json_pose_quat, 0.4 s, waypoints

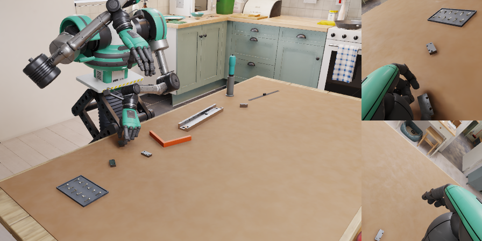R 446 -221 337, 0 0 -100, 100 0 0, 96, tips 15 -12 123, 21 106 124, 4 106 125, -13 107 122, -28 104 102. L 332 -239 14, -14 -29 -95, -90 44 0, 29, tips 16 -16 107, 16 -77 108, 6 -44 74, -10 -40 66, -21 -39 60. Base. Camera 1317 -1007 658, -60 69 -41, 75 66 1
{"right": {"position": [0.446, -0.221, 0.337], "rotation": [0.002, 0.708, 0.706, 0.001], "gripper": 0.096, "thumb": [0.015, -0.012, 0.123], "index": [0.021, 0.106, 0.124], "middle": [0.004, 0.106, 0.125], "ring": [-0.013, 0.107, 0.122], "little": [-0.028, 0.104, 0.102]}, "left": {"position": [0.332, -0.239, 0.014], "rotation": [0.138, 0.523, -0.836, 0.089], "gripper": 0.029, "thumb": [0.016, -0.016, 0.107], "index": [0.016, -0.077, 0.108], "middle": [0.006, -0.044, 0.074], "ring": [-0.010, -0.040, 0.066], "little": [-0.021, -0.039, 0.060]}, "base": [0.000, 0.000, 0.000]}

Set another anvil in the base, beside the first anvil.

{"left": {"position": [0.330, -0.238, 0.005], "rotation": [0.137, 0.522, -0.837, 0.090]}}
